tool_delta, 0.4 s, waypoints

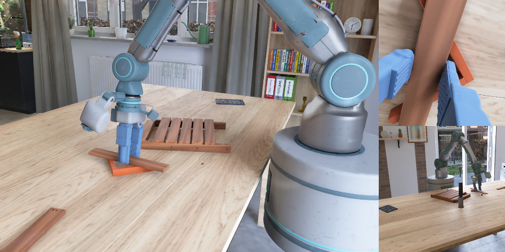R -167 369 805, -7 99 -15, -41 -17 -90, 33. Base. Camera 405, 1 32 95, 100 -3 0

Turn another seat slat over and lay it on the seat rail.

R502499481500500501467
